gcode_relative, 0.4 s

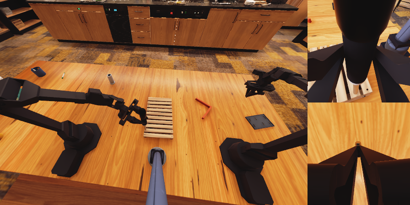R 424 -568 128, 8 6 -100, 5 100 6, 2. L 145 82 173, -27 -89 -37, -96 29 1, 29. Camera -87 8 659, 58 6 -81, 11 -99 0

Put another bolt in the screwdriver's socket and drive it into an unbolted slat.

T1 G91 G1 X27.6 Y86.3 Z-4.5 A3.9 B-0.1 C-7.0 S0.5
T2 G91 G1 X-0.2 Y0.1 Z-0.4 A0.0 B0.0 C0.0 S23.9
